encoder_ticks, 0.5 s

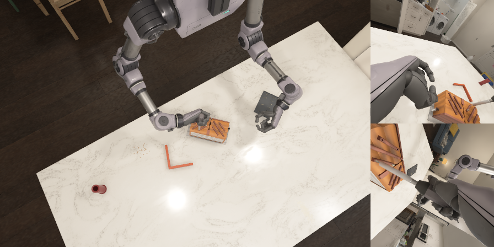R joints -23 19 98 -78 63 -6, 357 -141 267, 85 48 -22, -50 86 -6, 0, tips 63 97 78, 21 35 78, 5 30 63, -10 29 62, -28 41 72. L joints 5 1 91 58 -78 8, 443 68 203, -36 -81 -46, -93 29 22, 1, tips 15 -35 109, 22 -58 110, 5 -44 74, -11 -40 66, -27 -38 59. Torso joints 630. Base. Camera 572 -395 1358, -25 14 -96, 51 86 0
1788,2261,3163,1161,2765,1979,0,63,97,78,21,35,78,5,30,63,-10,29,62,-28,41,72,2105,2058,3087,2707,1162,2140,1,15,-35,109,22,-58,110,5,-44,74,-11,-40,66,-27,-38,59,630,0,0,2048

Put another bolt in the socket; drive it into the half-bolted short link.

1791,2254,3149,1157,2768,1971,0,65,95,80,21,35,75,5,31,60,-10,30,58,-28,42,70,2105,2058,3086,2707,1162,2140,1,15,-35,109,22,-58,110,5,-44,75,-12,-40,66,-27,-38,59,630,0,0,2048
